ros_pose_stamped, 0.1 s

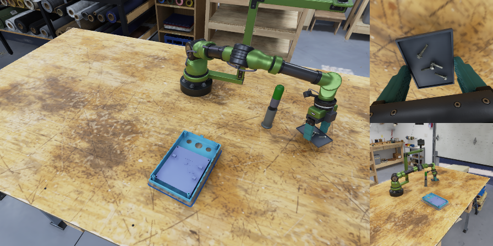R 192 565 816, 14 15 -98, -73 68 0, 78. Camera 924 304 1481, -65 -26 -72, -36 93 -2
pose: {position: {x: 0.1924, y: 0.5655, z: 0.8156}, orientation: {x: -0.396, y: 0.913, z: 0.040, w: 0.096}}
gripper: {position: 0.0778}

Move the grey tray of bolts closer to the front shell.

pose: {position: {x: 0.2282, y: 0.5551, z: 0.8186}, orientation: {x: -0.415, y: 0.904, z: 0.042, w: 0.095}}
gripper: {position: 0.0678}
